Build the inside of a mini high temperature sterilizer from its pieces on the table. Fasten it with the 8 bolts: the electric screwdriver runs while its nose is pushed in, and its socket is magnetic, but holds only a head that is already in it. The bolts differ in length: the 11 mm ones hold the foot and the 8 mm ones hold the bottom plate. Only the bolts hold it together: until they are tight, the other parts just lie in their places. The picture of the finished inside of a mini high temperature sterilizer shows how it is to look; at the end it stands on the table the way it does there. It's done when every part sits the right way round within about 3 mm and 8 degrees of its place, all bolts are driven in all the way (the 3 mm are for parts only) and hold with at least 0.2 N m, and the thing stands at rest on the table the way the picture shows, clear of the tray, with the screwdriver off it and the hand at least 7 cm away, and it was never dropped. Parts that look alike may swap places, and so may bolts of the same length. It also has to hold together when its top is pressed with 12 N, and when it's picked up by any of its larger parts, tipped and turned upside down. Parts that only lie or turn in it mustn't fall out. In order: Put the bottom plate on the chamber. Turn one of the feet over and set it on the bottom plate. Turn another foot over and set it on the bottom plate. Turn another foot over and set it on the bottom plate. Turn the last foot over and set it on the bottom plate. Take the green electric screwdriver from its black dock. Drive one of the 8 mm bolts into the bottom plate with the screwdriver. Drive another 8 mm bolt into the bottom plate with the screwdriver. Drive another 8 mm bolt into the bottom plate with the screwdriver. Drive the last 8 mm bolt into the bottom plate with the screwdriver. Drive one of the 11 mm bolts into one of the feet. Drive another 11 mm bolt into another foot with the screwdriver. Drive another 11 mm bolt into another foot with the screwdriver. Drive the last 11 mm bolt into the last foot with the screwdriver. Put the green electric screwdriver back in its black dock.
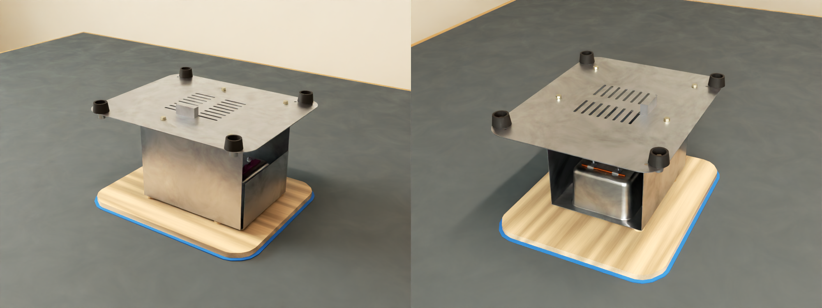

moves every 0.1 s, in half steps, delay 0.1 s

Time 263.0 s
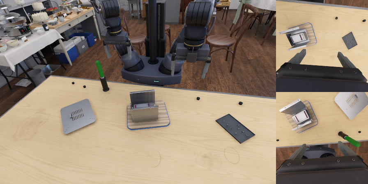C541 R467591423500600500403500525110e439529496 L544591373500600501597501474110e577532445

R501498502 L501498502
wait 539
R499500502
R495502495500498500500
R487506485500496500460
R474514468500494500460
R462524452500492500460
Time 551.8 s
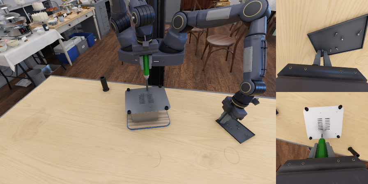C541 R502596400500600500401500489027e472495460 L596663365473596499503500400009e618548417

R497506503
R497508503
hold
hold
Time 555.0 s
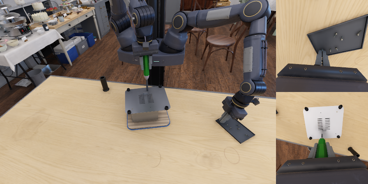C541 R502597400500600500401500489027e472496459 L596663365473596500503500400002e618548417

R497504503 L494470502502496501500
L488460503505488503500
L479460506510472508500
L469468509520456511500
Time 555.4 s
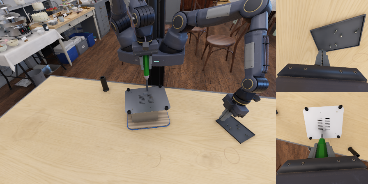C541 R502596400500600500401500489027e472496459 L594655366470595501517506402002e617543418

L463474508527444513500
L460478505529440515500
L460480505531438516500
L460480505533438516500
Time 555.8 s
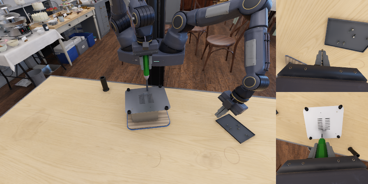C541 R502596400500600500401500489027e472496459 L587652366460591505550527418002e615541417

L458480507535440513500
L458478507537440513500
L459478509541442512500
L459480509542444511500
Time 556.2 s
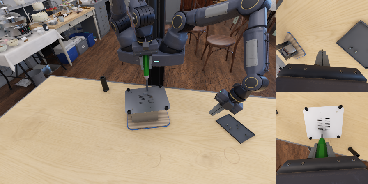C541 R502596400500600500401500489027e472496459 L578648367448585509575550456002e612540415

L457480508544444511500
L457480508546444510500
L458478507548444509500
L458478507550446509500
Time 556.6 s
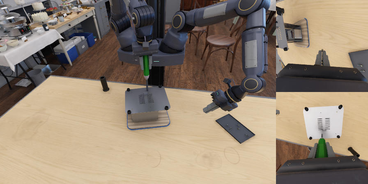C541 R502596400500600500401500489027e472496459 L570644369438577514578562507002e609539413

L458478507550450507500
L458478507552450506500
L457478508554452506500
L457478508556454507500
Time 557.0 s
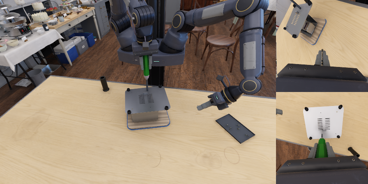C541 R502596400500600500401500489027e472496459 L562639370429568517564553555002e606539411

L458478507557456505500
L461476509559456504500
L459476509559460504500
L461478509557464505500
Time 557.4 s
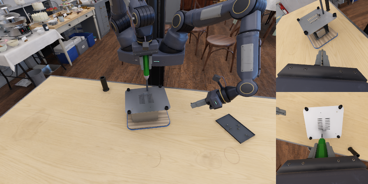C541 R502596400500600500401500489027e472496459 L554635371421557520541525588002e602540408

L467482507549470503500
L479486506534480501500
L489490505519490501500
L494496502506496500500
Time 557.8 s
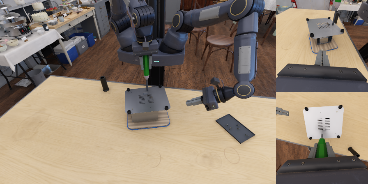C541 R502596400500600500401500489027e472496459 L549632372417550522526500597002e600540407

hold
L499498502
hold
hold
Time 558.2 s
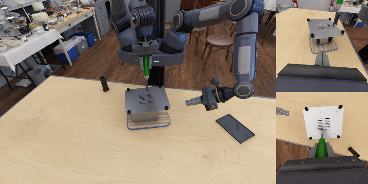C541 R502596400500600500401500489027e472496459 L549632372416550522525500597002e600540407

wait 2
R497504503
R497500503
R497492503
R496484501
R498470501
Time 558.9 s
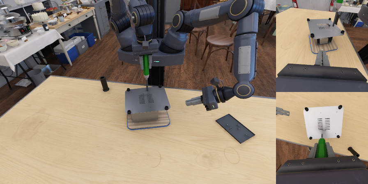C541 R502595400500600500401500489027e471495460 L549632372416550522525500597002e600540407

R503456497499498502500 L499498502
R526458489500490500500
R549468474500482500500
R570480460500476500500
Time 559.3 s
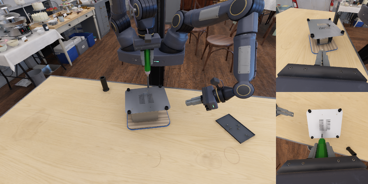C541 R508587396499600500402499481027e473496460 L549632372416550522525500597002e600540407

R584488452500474500500
R591492448499472498500
R588494449499470498500
R587492447498470499500
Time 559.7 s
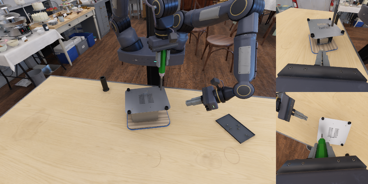C541 R525586386499600500407500463027e484505450 L549632372416550522525500597002e600540407

R589490446498470499500
R586490449499472498500
R574492453500474500500
R558494461498480499500
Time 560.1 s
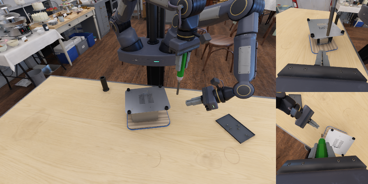C541 R544585374499600501417500444027e497522439 L549632372416550522525500597002e600540407

R543496474498486499500
R525496485498492499500
hold
hold
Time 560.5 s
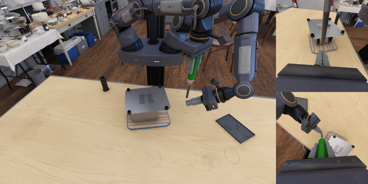C541 R549585371500600500420499440027e504535436 L549632372416550522525500597002e600540407

R497496505
hold
hold
hold
hold
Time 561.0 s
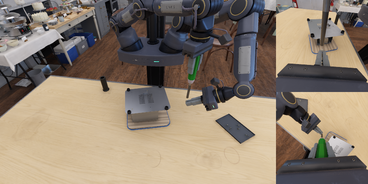C541 R549585371500600500420500440027e504535436 L549632372416550522525500597002e600540407

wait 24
R497498505
R496508507
R496520509
R496524509
R497520505
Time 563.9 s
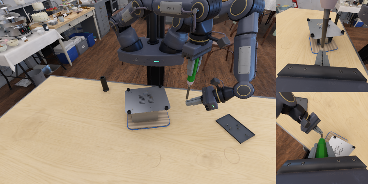C541 R548589372500600500420499440027e503532436 L549632372416550522525500597002e600540407

R499514502
R499512504
R499506502
R496500501 L499496502
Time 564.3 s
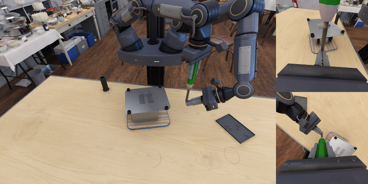C541 R549591371500600500420500440027e503533436 L549633372417551522525500597002e600540407

hold
R499500504
R500500506
R498500509
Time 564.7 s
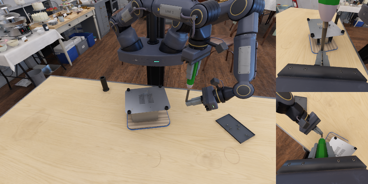C541 R549591371500600499420499440027e503533436 L549633372417551522525500597002e600540407

R494500508
R493500504
R494500502502524499500
R498500501500554500500
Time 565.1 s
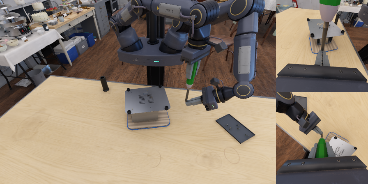C541 R548591371500600500414500449027e502532436 L549632372417551522525500597001e600540407

R499500504500572500500
R499500504498574501500
R497500505500574500500
R497500503500576500500
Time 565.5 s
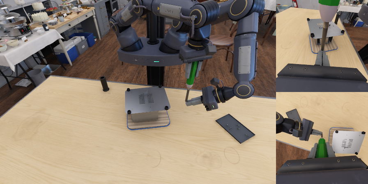C541 R548592372500600500400500494027e503532437 L549632372417551522525500597001e600540407

R497500505500574500500
R497500505500572500500
R497500505500528500500
R497500503500470500500
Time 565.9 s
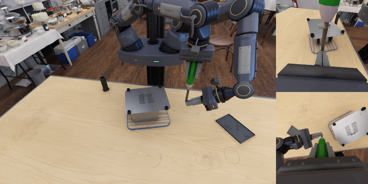C541 R548592372499600500406500535027e504531438 L549633372417551522525500597001e600540407

R499502502500432500500
R499502502500426500500
R499500502500448500500
hold
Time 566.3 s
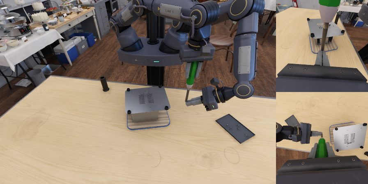C541 R548592372500600500400499492027e504532437 L549633372417551522525500597001e600540407

R499500502500494500500
hold
hold
R497500505
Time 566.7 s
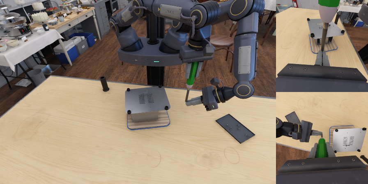C541 R548592371499600500401499489027e504533437 L549633372417551522525500597001e600540407

hold
hold
hold
hold
